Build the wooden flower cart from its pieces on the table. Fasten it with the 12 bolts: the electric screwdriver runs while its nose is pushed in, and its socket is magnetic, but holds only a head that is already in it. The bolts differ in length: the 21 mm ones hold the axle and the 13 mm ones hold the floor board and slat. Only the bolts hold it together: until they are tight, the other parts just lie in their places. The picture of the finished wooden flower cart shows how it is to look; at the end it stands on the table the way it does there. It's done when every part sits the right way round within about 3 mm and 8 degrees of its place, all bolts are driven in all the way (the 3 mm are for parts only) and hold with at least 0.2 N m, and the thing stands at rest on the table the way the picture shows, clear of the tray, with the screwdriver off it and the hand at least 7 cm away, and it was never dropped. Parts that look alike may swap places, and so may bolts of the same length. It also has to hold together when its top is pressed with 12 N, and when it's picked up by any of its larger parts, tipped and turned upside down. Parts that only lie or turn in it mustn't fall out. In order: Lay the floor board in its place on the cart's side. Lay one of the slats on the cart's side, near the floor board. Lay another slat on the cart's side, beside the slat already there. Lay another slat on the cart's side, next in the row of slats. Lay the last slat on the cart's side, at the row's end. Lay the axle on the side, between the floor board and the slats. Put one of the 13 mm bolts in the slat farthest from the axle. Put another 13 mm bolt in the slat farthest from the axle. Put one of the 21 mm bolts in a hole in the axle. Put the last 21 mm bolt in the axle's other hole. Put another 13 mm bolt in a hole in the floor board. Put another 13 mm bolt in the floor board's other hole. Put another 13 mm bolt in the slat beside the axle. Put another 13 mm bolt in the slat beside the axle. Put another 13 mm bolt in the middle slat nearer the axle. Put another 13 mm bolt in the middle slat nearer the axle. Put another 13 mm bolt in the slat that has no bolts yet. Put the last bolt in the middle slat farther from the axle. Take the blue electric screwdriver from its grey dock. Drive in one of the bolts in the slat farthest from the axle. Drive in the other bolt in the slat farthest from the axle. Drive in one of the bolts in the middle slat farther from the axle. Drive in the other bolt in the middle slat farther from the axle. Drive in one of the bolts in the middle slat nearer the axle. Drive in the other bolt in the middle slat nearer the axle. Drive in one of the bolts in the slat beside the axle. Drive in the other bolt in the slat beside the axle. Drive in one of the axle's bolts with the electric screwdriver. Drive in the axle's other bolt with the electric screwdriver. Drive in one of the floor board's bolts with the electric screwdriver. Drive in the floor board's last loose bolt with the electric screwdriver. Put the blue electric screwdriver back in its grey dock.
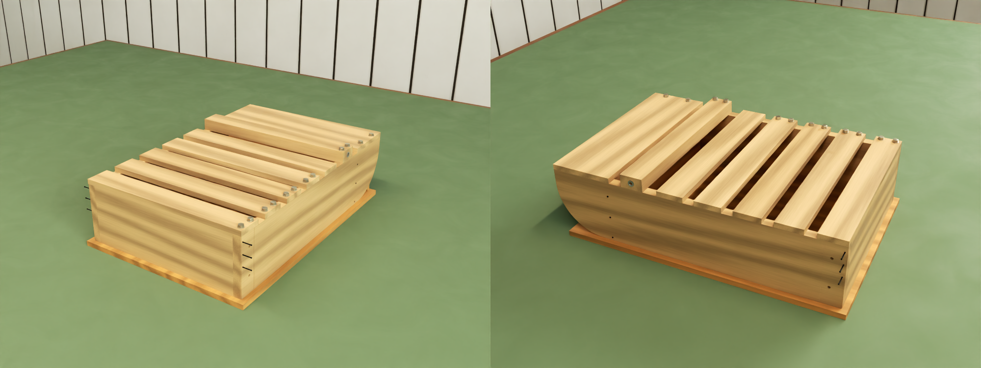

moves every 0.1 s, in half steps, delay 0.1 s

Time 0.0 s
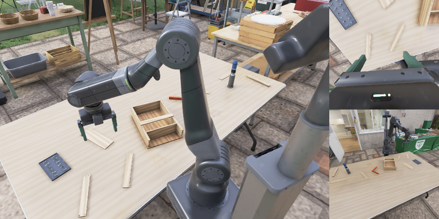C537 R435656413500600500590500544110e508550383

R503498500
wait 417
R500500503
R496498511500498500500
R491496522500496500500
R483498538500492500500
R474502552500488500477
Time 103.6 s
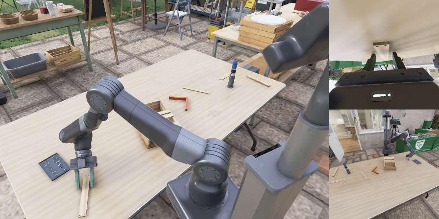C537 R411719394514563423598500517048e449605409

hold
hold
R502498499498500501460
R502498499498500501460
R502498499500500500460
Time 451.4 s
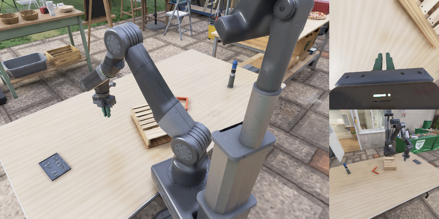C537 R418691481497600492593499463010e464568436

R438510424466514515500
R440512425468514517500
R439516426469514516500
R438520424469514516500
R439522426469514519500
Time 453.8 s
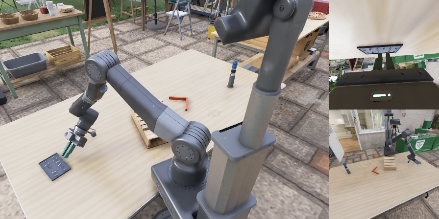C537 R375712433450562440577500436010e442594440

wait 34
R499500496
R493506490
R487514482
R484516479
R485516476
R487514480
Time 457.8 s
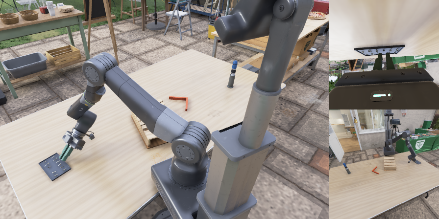C537 R372716429450562440577500436010e439597438

R491512484
R496508491
R499506496
hold
hold
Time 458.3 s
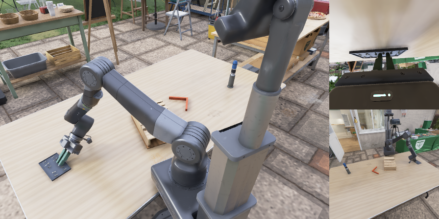C537 R370719426450562440577500436010e437599437

hold
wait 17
R502498499501500502490
hold
hold
hold
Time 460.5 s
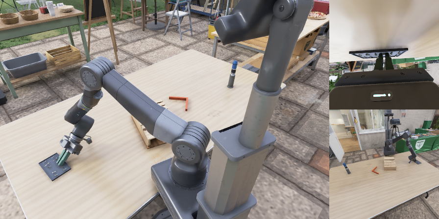C537 R370719426449562440577501436006e437599437

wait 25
R503496500
R503492500
R504484502
R509472508503498498500
R519460518507496492500
R533448530512494489500
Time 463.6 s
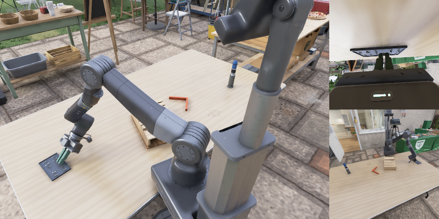C537 R371714428451563440577501437006e440594436

R546444541518492487500
R558444557524488482500
R565448566527486479500
R571456571529486478500
R576464573529486478500
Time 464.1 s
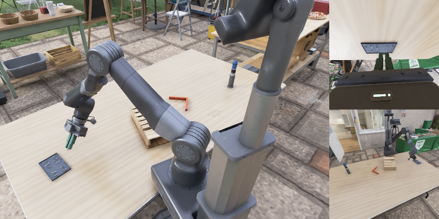C537 R384701442466580450583500444006e451579434

R578468574530486480500
R581472574531486481500
R582476578533486480500
R582478581533486480500
R582476581532484483500
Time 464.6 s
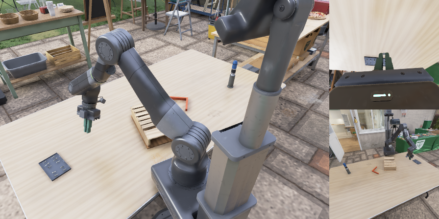C537 R403694460484594469589500454006e458571433

R580476580532484483500
R576480583534486485500
R572484586535486486500
R574488584535486486500
R577492585535486486500
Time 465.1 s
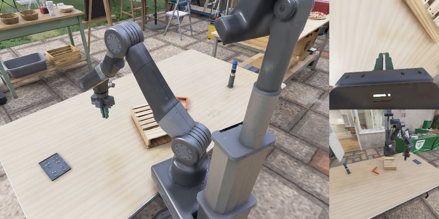C537 R422689482500600497594499466006e466565434

R578498586536484488500
R580504585534484489500
R577508582533486490500
R568514574531488491500
R555522559528488494500
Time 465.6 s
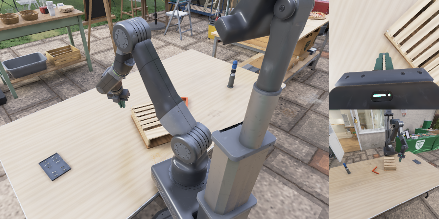C537 R442688505509596528597498478006e472564439

R539528541522490496500
R524528525
R513524510504498499500
R506516505
R503508500
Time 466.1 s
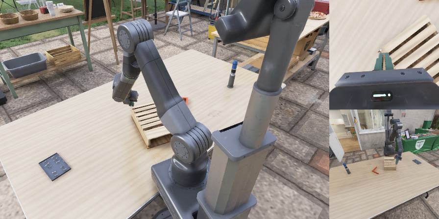C537 R451695516510590543599497484006e473568447

hold
hold
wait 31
R502500499
R500504497
R499508498
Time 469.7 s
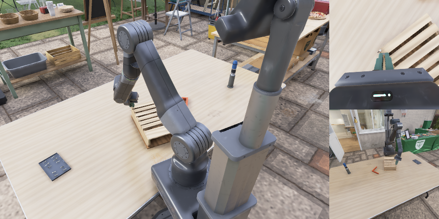C537 R451697516510590543599497484006e473569448

R499510498
R500508497
R500506497
R502502496
hold
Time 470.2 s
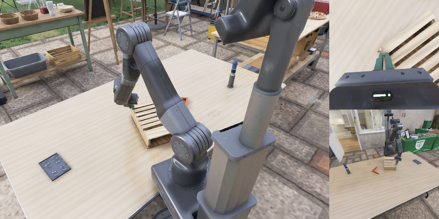C537 R451699516510590543599497484006e472570449

hold
R503498498
R504500499
R504500502
R502500503
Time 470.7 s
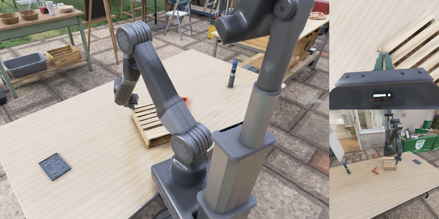C537 R451699515510590543599497484006e472570449

R500500503
R498502501
hold
hold
R500496497
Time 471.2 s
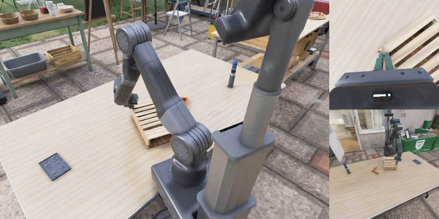C537 R451699516510590543599497484006e472570449

R500498497
R502502499
hold
hold
hold
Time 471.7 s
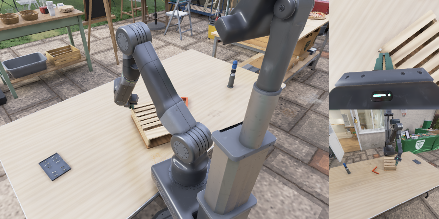C537 R450700516510590543599497484006e472571449

hold
hold
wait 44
R502500499500500500514
R502500499500500500504
hold
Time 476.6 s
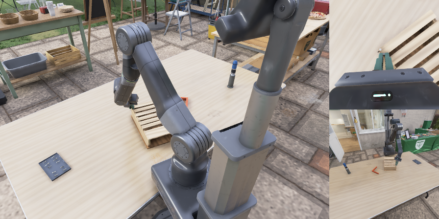C537 R451700516510590543599497484006e471571449

hold
hold
R500492497
R499486496
R490478490496502501500
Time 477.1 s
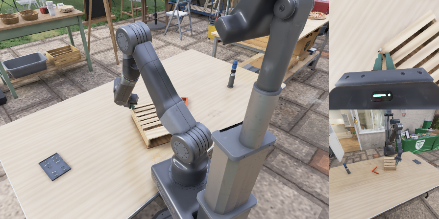C537 R450699516510590543599497484010e472570448

R478474481491504502500
R463468465485506504500
R453466451479508506500
R436470438470512507500
R421480429466514508500
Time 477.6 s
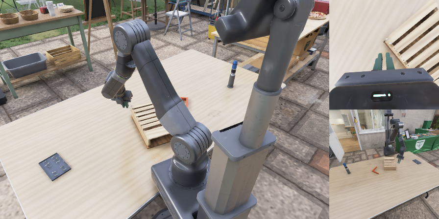C537 R441691507509595531598498479010e471566442

R414490422464512509500
R414496420466512511500
R417502420464514512500
R418504422465514514500
R415508421465514514500
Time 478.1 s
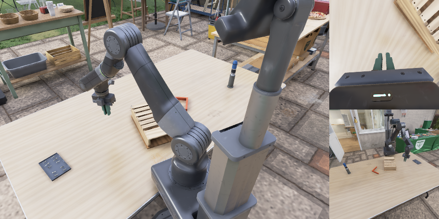C537 R419690487501600499595498468010e464568437

R413512418465514514500
R410514420465514517500
R408514424466514518500
R409514426468514517500
R410516425468514517500
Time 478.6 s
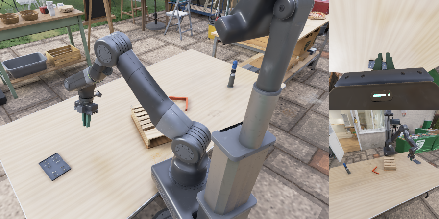C537 R395693465486594469590499457010e455575436

R414522427467514520500
R420530430467514520500
R422534434468514521500
R423538435470514520500
R433540441472514519500
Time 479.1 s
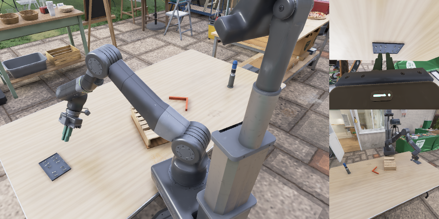C537 R370702444465576445584500446010e443590437

R443544451476512518500
R458540464482510516500
R471536475486508511500
R485526484492504506500
R496518491
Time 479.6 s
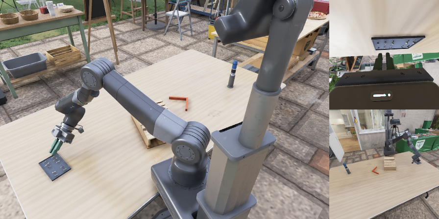C537 R359712435453562437580500440010e436602438

hold
hold
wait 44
R500500497
R496506488
R492512479498500501500
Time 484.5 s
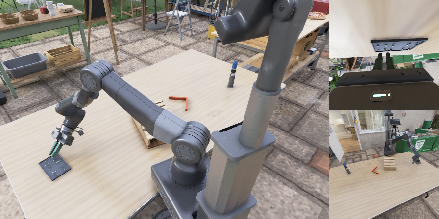C537 R359713434453562437580500440010e436603438

R488516477
R487518480
R488516481
R490512483
R496508488
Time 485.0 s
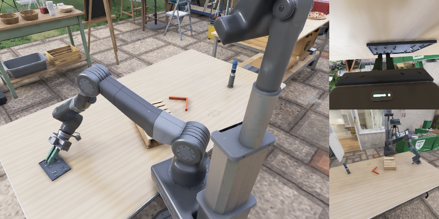C537 R355717429453561437580500440010e433607436

R501506494
hold
hold
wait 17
R503500498502500499490
hold
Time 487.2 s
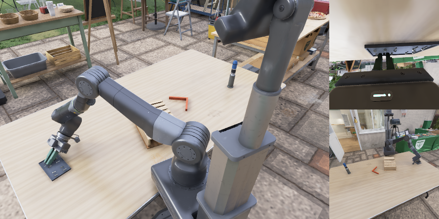C537 R354719428452561437580500440010e432608435

R502500499500500500500
hold
hold
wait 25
R504496499
R504490499
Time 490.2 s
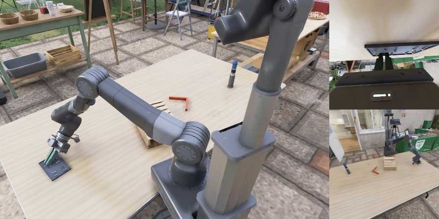C537 R354719427452561437580500440006e432607435

R508476501503498498500
R518466507505498496500
R531454511510496493500
R544448515514494489500
R559444518522492486500
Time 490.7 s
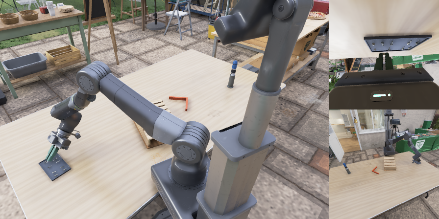C537 R359711429456566439581500441006e437597433

R575448523525490483500
R587452529528488481500
R593458533530488480500
R597460532531488481500
R600462532531488481500
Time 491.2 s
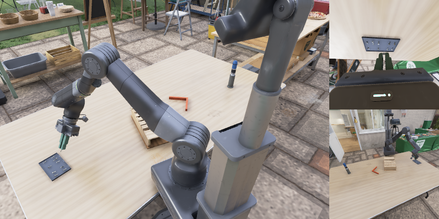C537 R380699437472585455586501449006e449577427

R598464534531488481500
R597466535532488483500
R597472535534488485500
R599474535534488485500
R601476537534488485500
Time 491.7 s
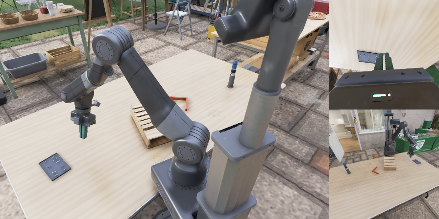C537 R402691445487596477591502458006e460565422

R602476538534488485500
R602480538535490486500
R600486540533490487500
R601490541534488489500
R603494543536488488500
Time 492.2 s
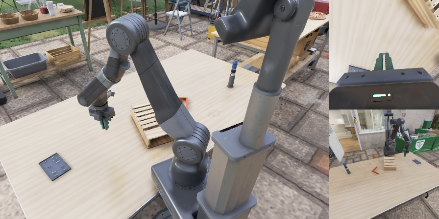C537 R429685456500600506595502468006e473555416

R604496542536490488500
R603498537536490491500
R594502532532490493500
R578508526526490495500
R565514526524492495500
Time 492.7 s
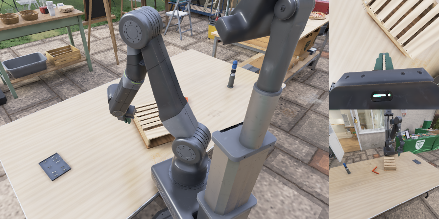C537 R457685468507592539598502478006e484550418

R557520522522494496500
R545524516518494497500
R530524510510496500500
R516522505
R508518501500498500500
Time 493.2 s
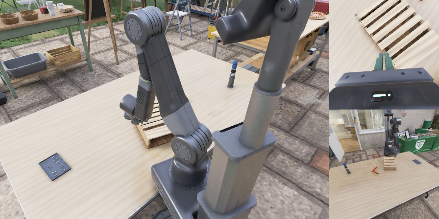C537 R468690472507585552599502483006e484553428

R502510499
R502504499
hold
hold
hold
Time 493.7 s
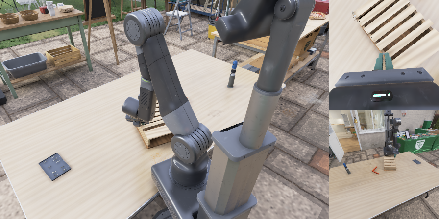C537 R469693472507585552599502484006e483555432

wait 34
R500502500
R501504502
R501506502
R503506500
R502506499
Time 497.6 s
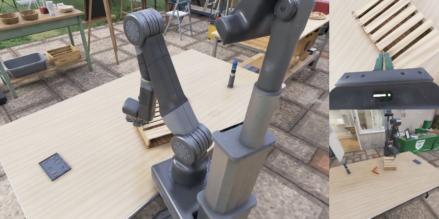C537 R469694473507585552599502484006e482556433

R502506499
R502504499
R503502498
hold
R504500499
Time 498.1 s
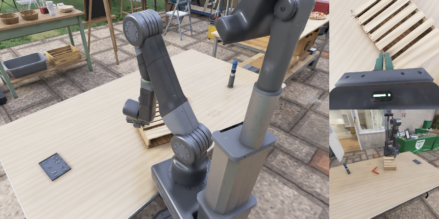C537 R469695473507585552599502484006e482557434

hold
R504500502
R502500503
hold
R500500500
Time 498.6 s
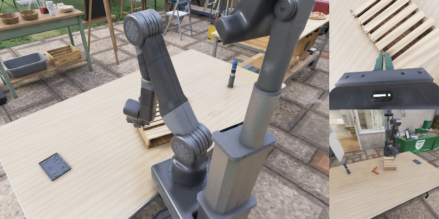C537 R469695473506585552599502484006e482557435

hold
R500500497
R500500497
hold
R503502500
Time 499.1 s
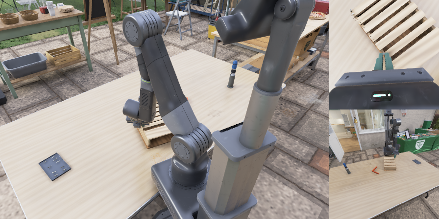C537 R469695473507585552599502484006e481557435

R503506500
R503510500
R501508502
hold
R502502499
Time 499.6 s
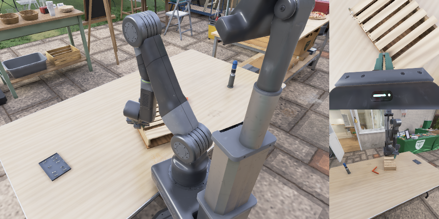C537 R469697473507585552599502484006e481558437

hold
hold
R502498499
hold
hold
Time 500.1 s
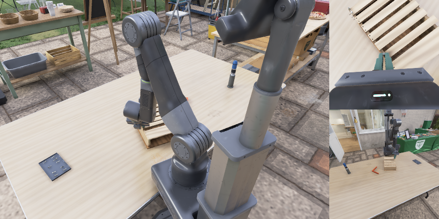C537 R469697473507585552599502484006e480559437

hold
hold
hold
hold
hold
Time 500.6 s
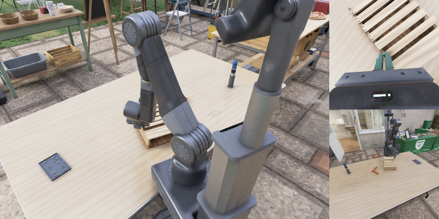C537 R469697473507585552599502484006e480558437

hold
hold
hold
hold
hold
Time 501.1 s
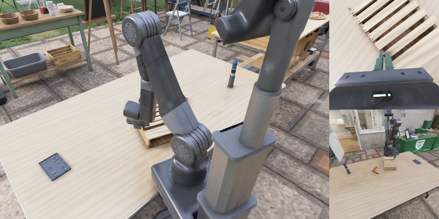C537 R469697473507585552599502484006e480558437

hold
hold
hold
hold
hold
